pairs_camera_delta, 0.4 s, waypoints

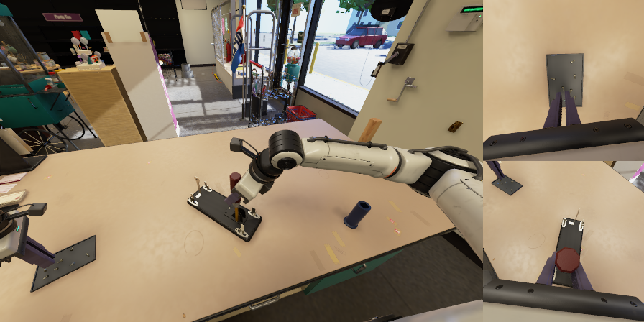R -27 111 504, -43 51 74, 50 -55 67, 30. L -583 297 482, -4 78 62, 66 49 -57, 9. Base. Head -14 40. Camera 575, 0 -77 -64

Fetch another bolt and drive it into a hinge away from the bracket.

R: position x=+3 y=+0 z=+6 grip=-30 | L: position x=+0 y=+9 z=+8 rotation rx=+0.0 ry=+2.5 rz=+2.1 grip=+1 | base forward=+0 left=+0 turn_left=+0.0
